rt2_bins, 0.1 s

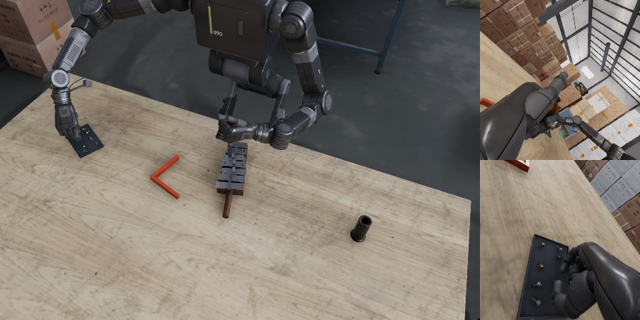R 505 -437 18, 1 0 -100, 76 65 0, 5, tips 18 33 106, 18 61 107, 6 44 73, -10 40 65, -21 39 59. L 380 97 239, -26 -94 21, -97 24 -10, 0, tips 67 -95 79, 22 -32 70, 5 -30 61, -11 -29 58, -29 -50 72. Base. Camera 1167 517 1083, -58 -25 -77, -40 91 1

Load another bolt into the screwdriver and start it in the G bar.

0 128 128 128 128 128 128 241 128 128 128 128 128 128 128 128 128 128 128 128 128 128 128 128 128 128 128 128 128 255 128 128 128 128 128 128 128 128 128 128 128 128 128 128 128 128 128 128
